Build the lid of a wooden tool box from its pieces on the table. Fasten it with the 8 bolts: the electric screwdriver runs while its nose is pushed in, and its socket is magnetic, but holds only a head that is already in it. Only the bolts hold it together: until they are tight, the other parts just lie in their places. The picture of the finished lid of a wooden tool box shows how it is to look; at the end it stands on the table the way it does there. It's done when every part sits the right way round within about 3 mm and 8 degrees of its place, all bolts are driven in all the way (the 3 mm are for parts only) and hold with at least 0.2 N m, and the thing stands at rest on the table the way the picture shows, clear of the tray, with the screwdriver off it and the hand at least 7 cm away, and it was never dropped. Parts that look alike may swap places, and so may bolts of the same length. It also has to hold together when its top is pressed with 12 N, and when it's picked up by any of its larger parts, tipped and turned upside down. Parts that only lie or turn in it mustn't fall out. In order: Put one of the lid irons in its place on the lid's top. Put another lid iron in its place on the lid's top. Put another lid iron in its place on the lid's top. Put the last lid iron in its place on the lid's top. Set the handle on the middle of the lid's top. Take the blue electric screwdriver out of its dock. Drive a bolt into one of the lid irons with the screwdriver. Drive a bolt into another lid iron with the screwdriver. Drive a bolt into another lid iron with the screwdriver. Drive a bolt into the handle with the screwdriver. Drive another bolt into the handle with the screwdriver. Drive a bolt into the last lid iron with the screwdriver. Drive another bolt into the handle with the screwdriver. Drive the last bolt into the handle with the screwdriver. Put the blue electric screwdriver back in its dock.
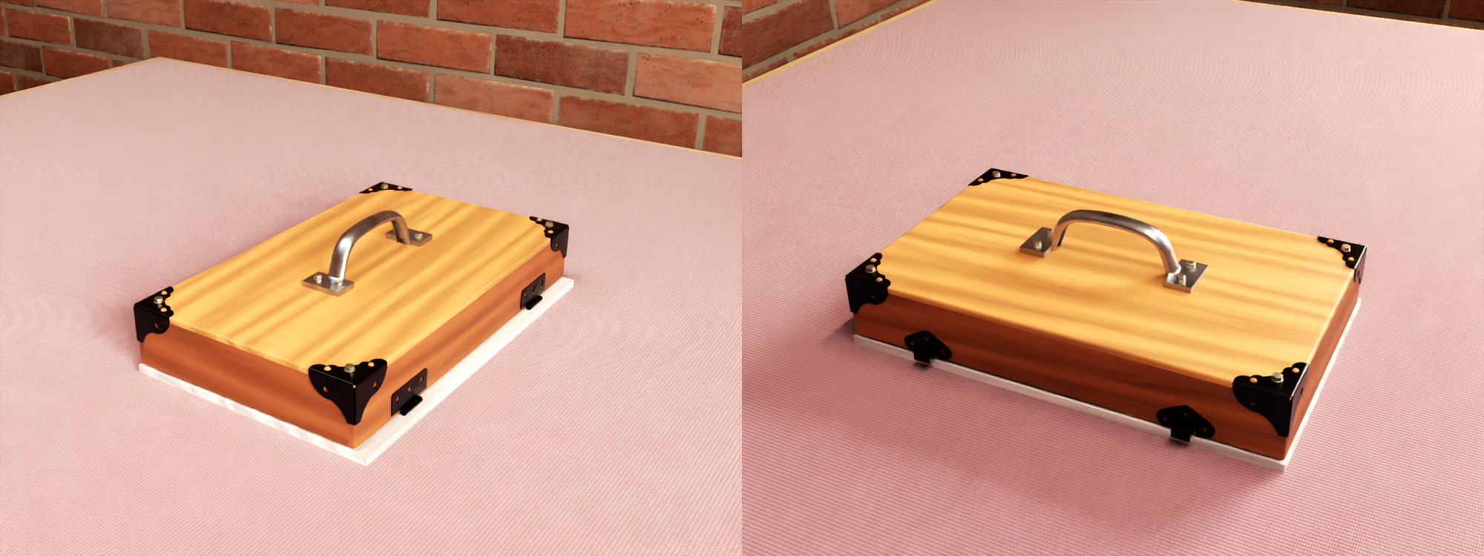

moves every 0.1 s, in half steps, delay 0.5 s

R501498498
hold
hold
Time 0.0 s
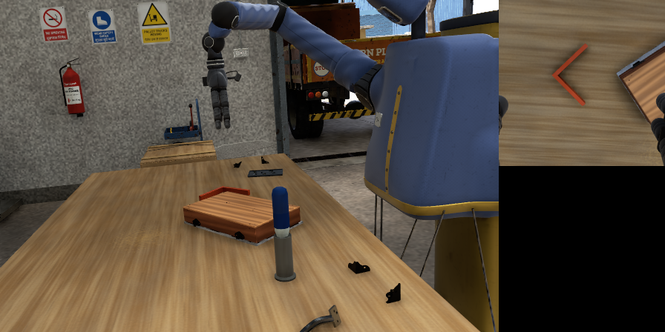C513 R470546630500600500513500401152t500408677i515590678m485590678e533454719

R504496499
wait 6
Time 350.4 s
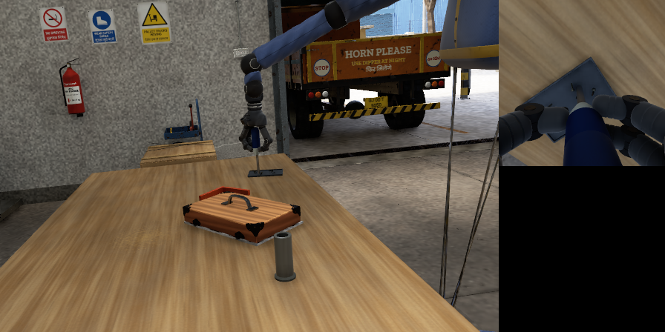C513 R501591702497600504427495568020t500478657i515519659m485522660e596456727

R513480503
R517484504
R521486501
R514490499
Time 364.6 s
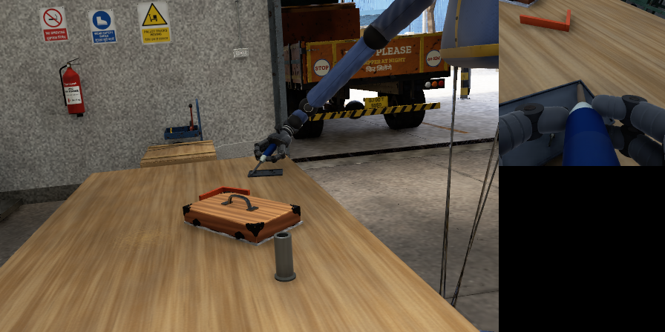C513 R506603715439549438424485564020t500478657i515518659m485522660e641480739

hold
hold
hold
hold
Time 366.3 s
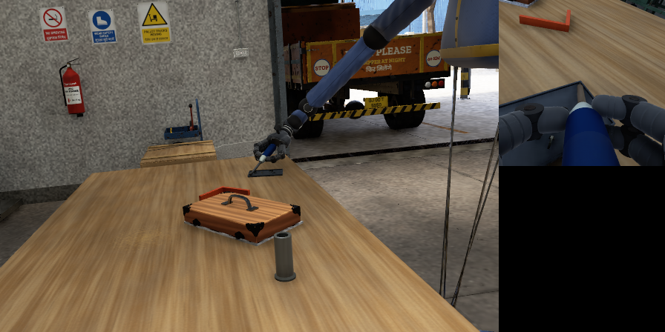C513 R506603715438549438424485564020t500478657i515518659m485522660e641480739

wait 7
R501494498497502497500
R500494498488510484500
R500494498480518474500
R501496496475522471500
R501496498474522469500
R501496498474522469500
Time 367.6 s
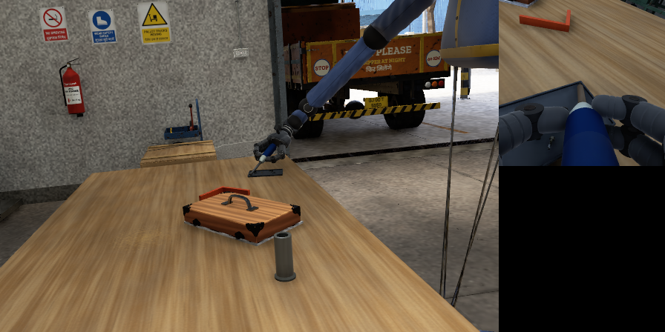C513 R506603714438549438424486564020t500478657i515518659m485521659e641480739

R500494498477520472500
R501494498488510484500
hold
R501496498500500500500
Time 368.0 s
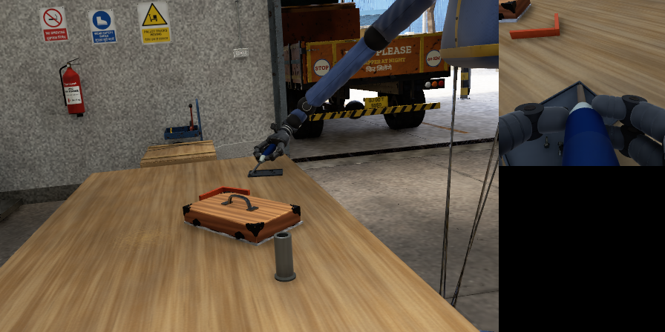C513 R506603714439550438433510574020t500478657i515518659m485522659e642481739

hold
hold
hold
hold
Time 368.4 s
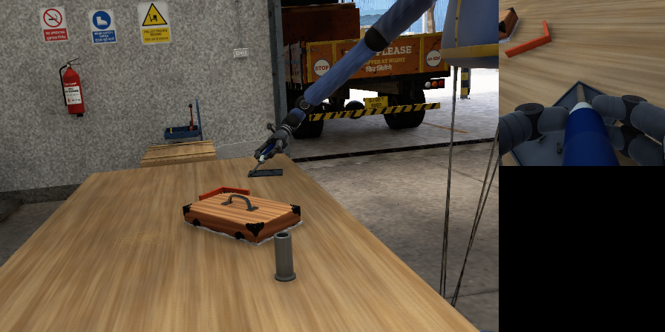C513 R506603714441552438445530578020t500478657i515518659m485522660e642482739

hold
hold
hold
R501496498508494508500
R501496496519486520500
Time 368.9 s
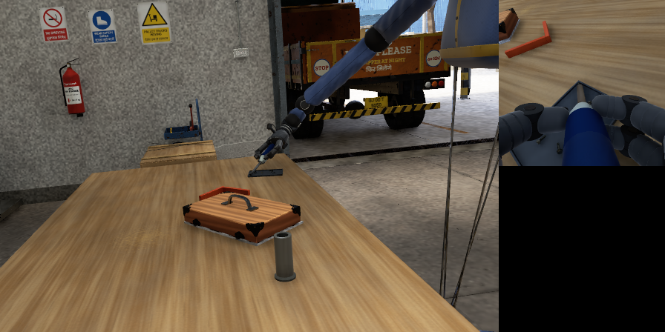C513 R506603715441551438445530578020t500478657i515518659m485522659e642482738

R503494495525480529500
R503494495528478531500
R503496497528478531500
R501496498528478531500
R501496498521484522500
R501496498
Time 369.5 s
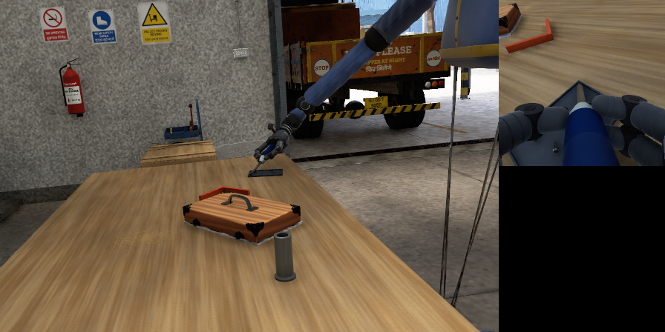C513 R506603715440551438439521577020t500478657i515518659m485522659e642482739

hold
hold
hold
Ri500491497
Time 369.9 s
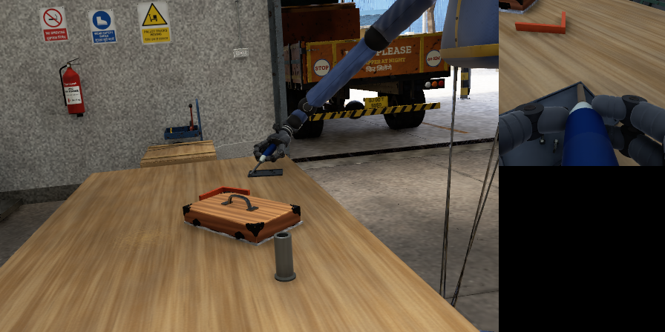C513 R506603714438549438426490566020t500478657i515518659m485521660e642481739

hold
hold
hold
hold
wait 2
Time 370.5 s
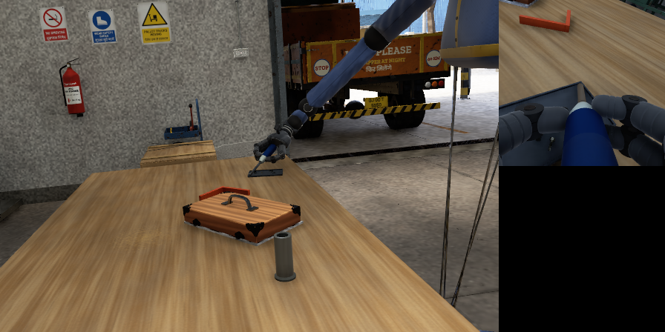C513 R506603714438549438424485564020t500478657i515518659m485521660e642481739

Rt500515492
R502494500
R504492501
R507490503
R508488506
R511486510
R519482518
R523482521
R521484522
R515488513
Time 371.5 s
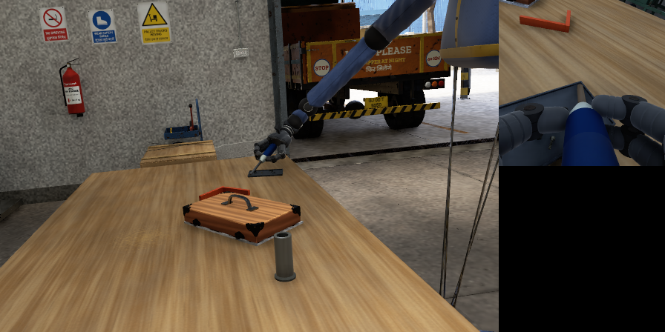C513 R506603715438549438424485564020t500478657i515518659m485522660e642481739

R508490506
hold
hold
hold
